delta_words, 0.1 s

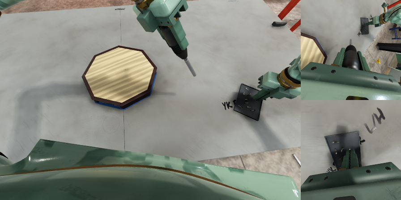R 446 463 232, 0 100 0, 91 0 -42, 2. L 69 232 277, 57 82 -8, 56 -45 -70, 36. Base. Camera 488, 0 90 43, 100 0 0

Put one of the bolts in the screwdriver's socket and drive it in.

R left 7 up 17 away 1 cw 7 tipleft 1 close 2 L up 1 tipaway 0 close 22 B500500500
